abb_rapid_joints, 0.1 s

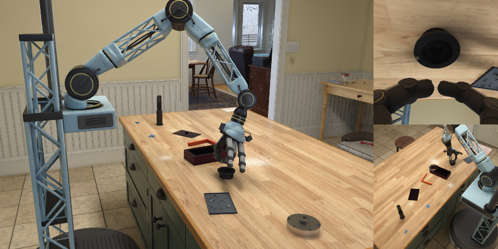R joints 6 52 -25 98 4 55 61, 568 -299 830, -45 -10 -89, 5 -100 8, 5, tips 0 -15 157, 30 124 157, 0 13 160, -30 125 157. Torso joints 505. Camera -14 -1526 1362, 32 91 -26, 94 -33 0
MoveAbsJ [5.5,51.9,-24.6,98.5,3.6,55.0,60.6], vmax, fine, tool0;
g_MoveTo 4.6;
Set_thumb [0.0,-14.9,157.3];
Set_index [30.3,124.2,157.3];
Set_middle [0.0,13.0,159.6];
Set_ring [-30.3,124.6,156.6];
Set_torso [505.2];

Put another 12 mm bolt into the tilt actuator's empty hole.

MoveAbsJ [7.5,47.4,-23.0,105.4,3.7,43.6,55.3], vmax, fine, tool0;
g_MoveTo 4.9;
Set_thumb [0.0,-15.2,157.4];
Set_index [30.3,124.4,157.1];
Set_middle [0.0,13.1,159.6];
Set_ring [-30.3,123.9,157.4];
